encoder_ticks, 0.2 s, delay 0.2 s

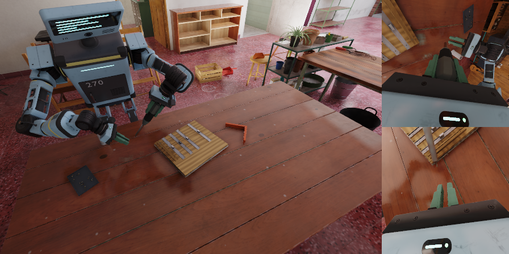R joints 84 23 -64 98 -112 65 -15, 524 32 107, 16 62 -77, 98 -21 4, 11. L joints 95 35 -41 81 100 -105 31, 555 185 263, -15 -59 -79, -20 -77 61, 34. Torso joints 400. Base. Camera 1260 88 766, -70 29 -66, 40 91 -3
3004,2314,1315,3167,779,2783,1879,11,3133,2441,1579,2964,3186,859,2400,34,400,0,0,2048

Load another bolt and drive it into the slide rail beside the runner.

3054,2398,1284,3165,838,2886,1712,11,3233,2426,1446,2879,3134,860,2395,0,402,0,0,2048
